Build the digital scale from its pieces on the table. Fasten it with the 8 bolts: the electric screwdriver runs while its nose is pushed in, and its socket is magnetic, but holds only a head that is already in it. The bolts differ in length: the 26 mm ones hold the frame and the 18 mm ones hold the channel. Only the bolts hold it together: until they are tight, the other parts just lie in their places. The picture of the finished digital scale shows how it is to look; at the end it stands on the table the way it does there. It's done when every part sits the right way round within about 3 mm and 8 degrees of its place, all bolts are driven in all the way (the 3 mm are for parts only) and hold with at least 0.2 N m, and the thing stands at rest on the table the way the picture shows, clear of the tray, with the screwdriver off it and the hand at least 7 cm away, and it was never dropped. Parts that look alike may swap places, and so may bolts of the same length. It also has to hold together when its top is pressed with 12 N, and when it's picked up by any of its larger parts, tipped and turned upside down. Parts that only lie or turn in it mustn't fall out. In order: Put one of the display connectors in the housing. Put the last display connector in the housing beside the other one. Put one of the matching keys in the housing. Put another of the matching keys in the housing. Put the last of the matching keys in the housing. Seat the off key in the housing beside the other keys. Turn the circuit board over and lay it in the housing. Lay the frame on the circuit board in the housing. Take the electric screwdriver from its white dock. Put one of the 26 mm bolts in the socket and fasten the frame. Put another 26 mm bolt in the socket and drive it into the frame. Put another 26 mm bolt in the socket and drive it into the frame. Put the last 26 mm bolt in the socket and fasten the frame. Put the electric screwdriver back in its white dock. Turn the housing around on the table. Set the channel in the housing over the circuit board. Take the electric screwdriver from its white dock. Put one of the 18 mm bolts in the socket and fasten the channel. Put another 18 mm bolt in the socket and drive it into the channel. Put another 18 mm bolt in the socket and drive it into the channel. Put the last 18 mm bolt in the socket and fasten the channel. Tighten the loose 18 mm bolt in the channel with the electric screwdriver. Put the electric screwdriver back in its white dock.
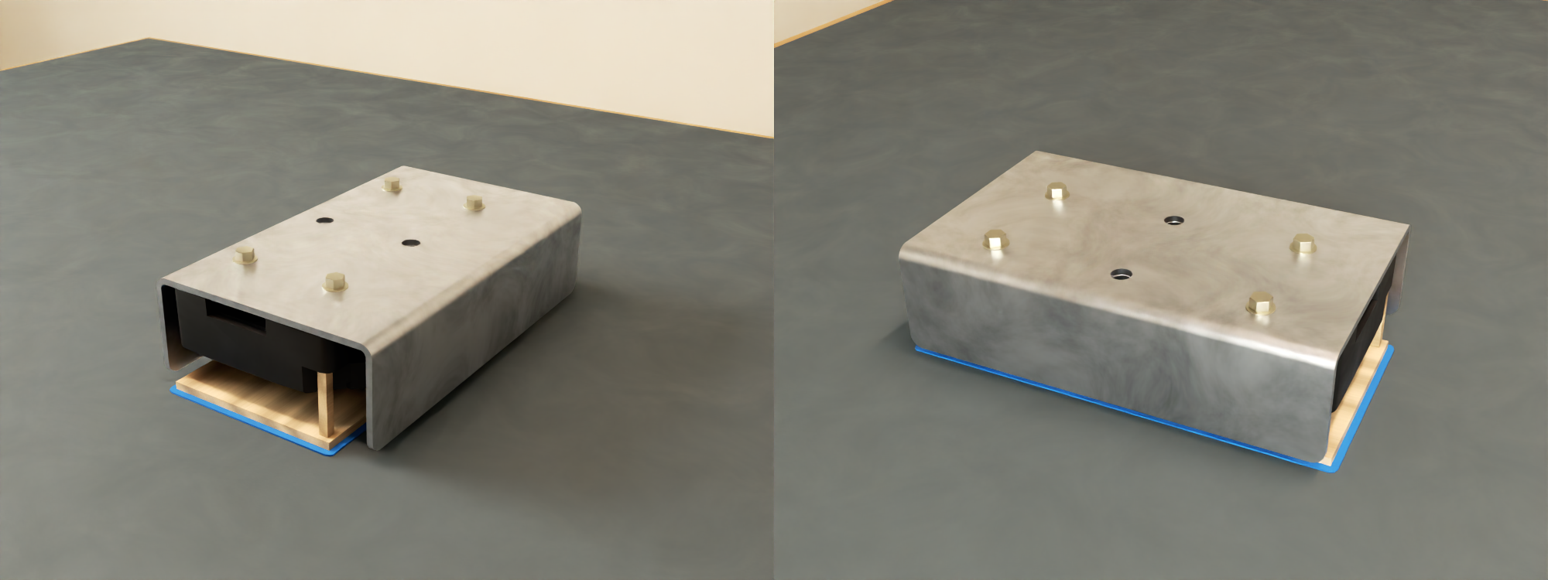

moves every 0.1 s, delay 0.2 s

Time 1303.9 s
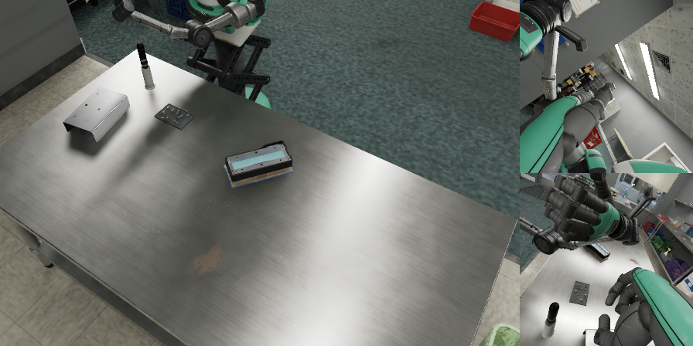C551 R344730651527596507567486427005t518532607i518561608m506543574r490540566l478539560e339742720 L388701662553481583585513449000t564404580i523419605m505416611r487422606l469431591e440766646

R500550501 L500549500e521529488
R500550501 L501552500e523526488
R500550501 L500552501e522521490
R500550502 L500552501
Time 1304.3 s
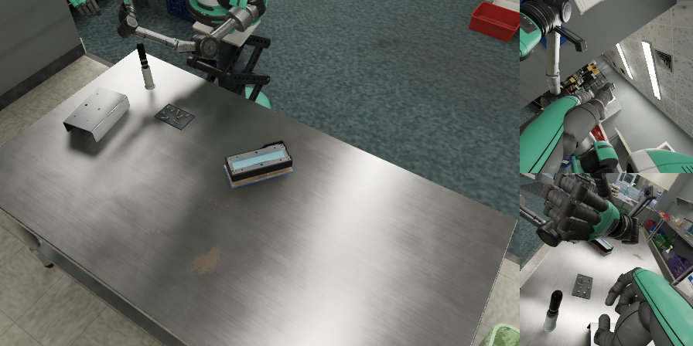C551 R343750651527596507567487427005t518532607i518561608m506543574r490540566l478539560e334756728 L388720662552481583585513449000t564404580i523419605m505416611r487422606l469431591e450779641

R500549501 L500551501e512522502
R501547500 L500549501
R501538500 L500538500
R501526500 L500525499
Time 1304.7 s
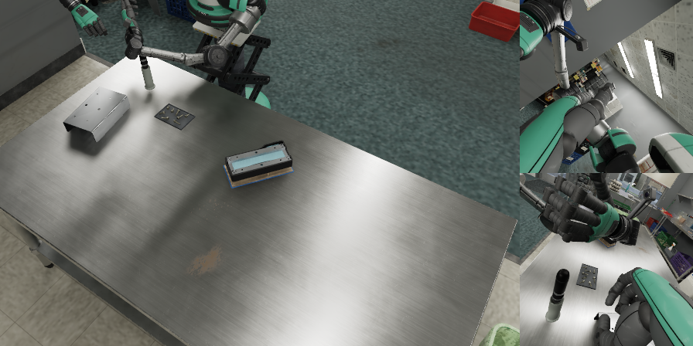C551 R343772652528596507567486427005t518532607i518561608m506543574r490540566l478539560e332768735 L387743663552481583585513449000t564404580i523419605m505416611r487422606l469431591e456789641

R500513500 L501512500
hold
hold
L500499500
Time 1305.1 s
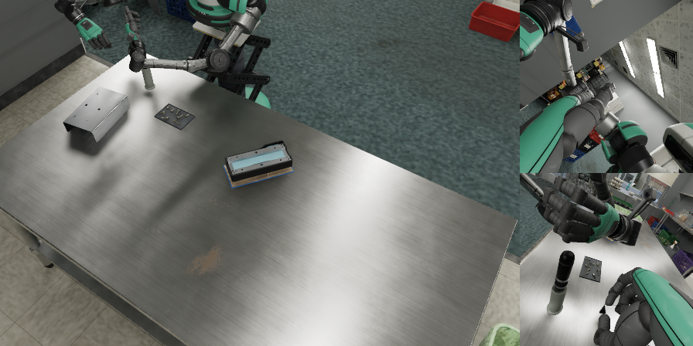C551 R344782652528596507567486427005t518532607i518561608m506543574r490540566l478539560e332771737 L387753663552481583585513449000t564404580i523419605m505416611r487422606l469431591e456791642

hold
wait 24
L500501500
L497509502
L495518503
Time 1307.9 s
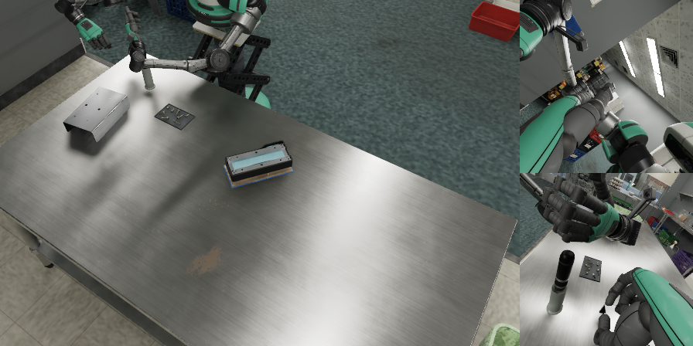C551 R344781652528596507567486427005t518532607i518561608m506543574r490540566l478539560e332771737 L387753662552481583585513449000t564404580i523419605m505416611r487422606l469431591e456791642

L495524503
L497527502
L499528501
L499527500
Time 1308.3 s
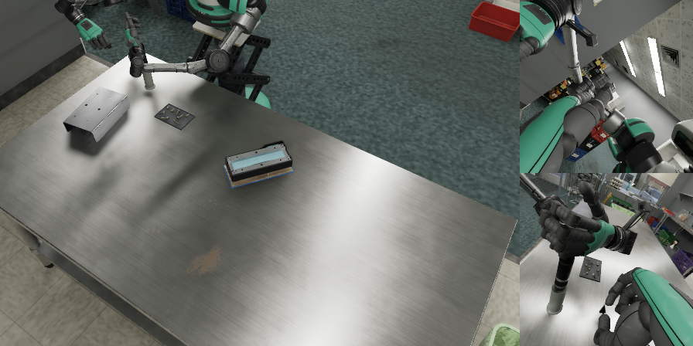C551 R343781652528596507567486427005t518532607i518561608m506543574r490540566l478539560e332771737 L385763663552481583585513449000t564404580i523419604m505416611r487422606l469431591e456794644

L500527500
L501527499e503504501
L501524499
L501520499
